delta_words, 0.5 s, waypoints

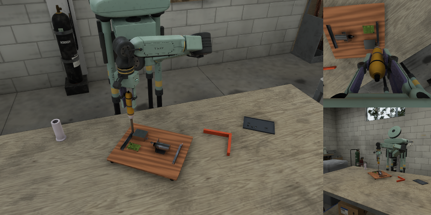R -144 572 836, 0 100 0, -91 0 41, 29. Base. Camera 779, -1 58 81, 100 1 0

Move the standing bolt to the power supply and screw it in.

R right 6 down 4 near 3 tipaway 0 close 29
